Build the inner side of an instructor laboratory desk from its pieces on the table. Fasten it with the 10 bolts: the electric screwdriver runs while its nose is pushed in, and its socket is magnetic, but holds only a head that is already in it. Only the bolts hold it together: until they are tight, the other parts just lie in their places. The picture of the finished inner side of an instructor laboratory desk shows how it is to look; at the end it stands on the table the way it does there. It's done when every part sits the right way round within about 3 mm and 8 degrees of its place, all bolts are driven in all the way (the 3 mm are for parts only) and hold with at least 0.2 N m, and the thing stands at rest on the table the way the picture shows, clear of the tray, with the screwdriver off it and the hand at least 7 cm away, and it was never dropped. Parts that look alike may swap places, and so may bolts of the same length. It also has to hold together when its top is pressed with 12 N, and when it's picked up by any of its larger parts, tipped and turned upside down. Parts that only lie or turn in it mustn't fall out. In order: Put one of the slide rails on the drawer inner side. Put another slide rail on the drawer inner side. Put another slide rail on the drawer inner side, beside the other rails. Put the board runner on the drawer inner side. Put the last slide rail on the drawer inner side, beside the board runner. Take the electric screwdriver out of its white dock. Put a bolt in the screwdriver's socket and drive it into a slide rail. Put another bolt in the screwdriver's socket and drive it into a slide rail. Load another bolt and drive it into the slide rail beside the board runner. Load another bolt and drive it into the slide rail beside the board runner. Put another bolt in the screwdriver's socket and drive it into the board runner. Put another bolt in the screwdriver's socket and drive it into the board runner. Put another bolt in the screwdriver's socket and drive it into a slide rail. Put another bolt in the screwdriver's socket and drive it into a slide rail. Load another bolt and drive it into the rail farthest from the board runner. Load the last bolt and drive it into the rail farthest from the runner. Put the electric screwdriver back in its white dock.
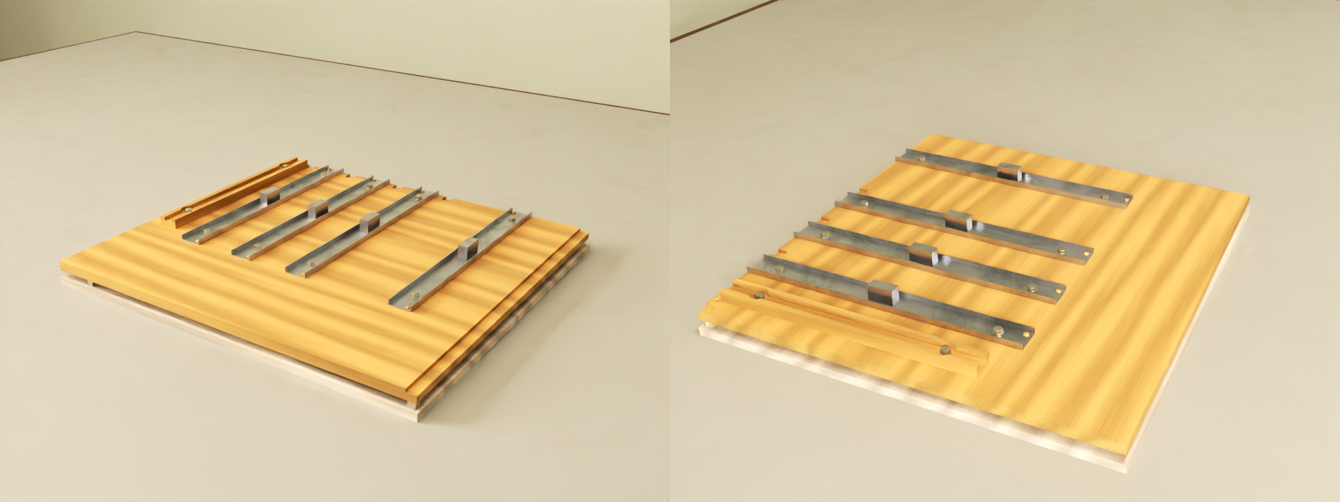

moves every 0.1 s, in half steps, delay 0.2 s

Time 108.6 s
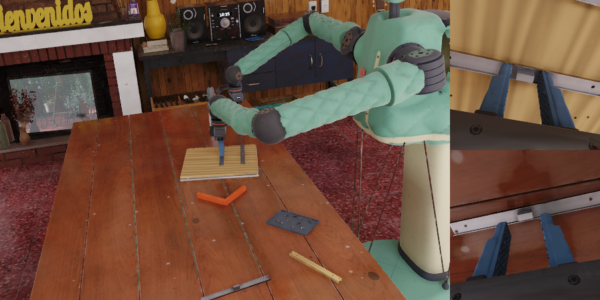C523 R497714863500600500476500597034e603610917 L479714755500600501498501400030e528642637

R503510499 L503448499
R503508499 L503448499
R503506499 L501460498
R503504499 L501476498
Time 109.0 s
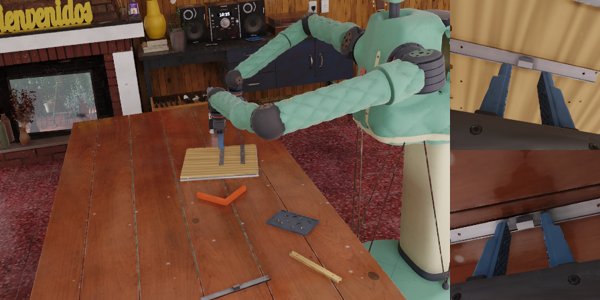C523 R497719863500600500476500597034e602613917 L479705755499600501498501400030e528638637

R503502499 L503486499
hold
hold
R503496499500500500476
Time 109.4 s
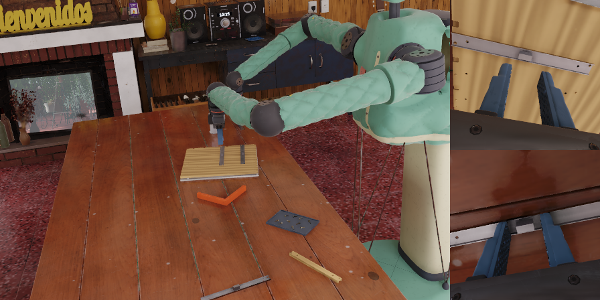C523 R497720863500600500476500597034e601614917 L479701755499600501498501400030e527635636

hold
hold
hold
hold
hold
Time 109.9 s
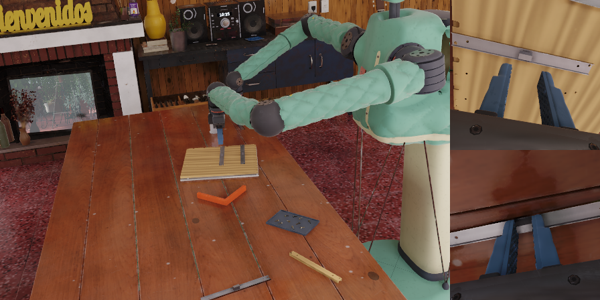C523 R497720863500600500476500597017e601614917 L479701755500600501498501400030e527635636

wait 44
R503494499 L504496495500500500530
R503486499 L507496486500496500500
R503474499500498500500 L510496470502492501500
R504460495500496500500 L520498450502484501500
R508452488500492500500 L525500433500478500500
R518454472500480500500 L531500417500474500500
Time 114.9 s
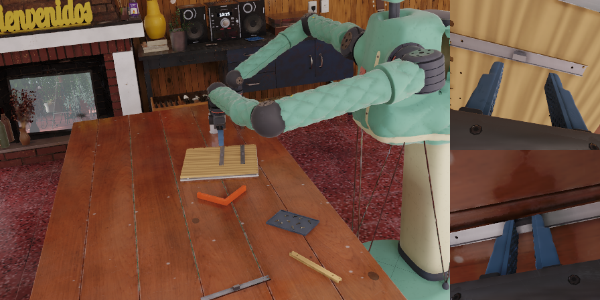C523 R497718863500600500476500597017e602612917 L480701752499600501501501400057e528635633

R528462455500464500500 L533500410501470498500
R537476435500448500500 L535500406501470498500
R540486421500438500500 L533500406500470500500
R532494414500432500500 L532500407500470500500
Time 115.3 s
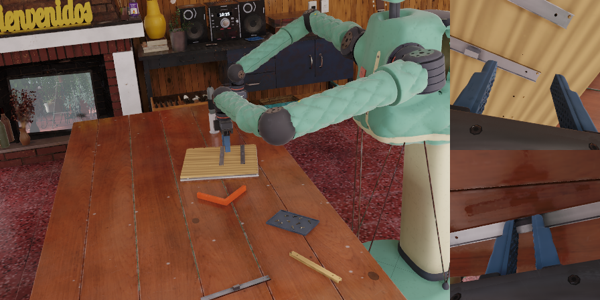C523 R501709857500600500461500592017e604608917 L486701735499600502521502402060e534636616

R519494407500426500500 L534500408499470497500
R502494408500428500500 L533500410499470497500
R488496407500428500500 L533500406500468500500
R474494409500430500500e430610469 L533498406500470500500
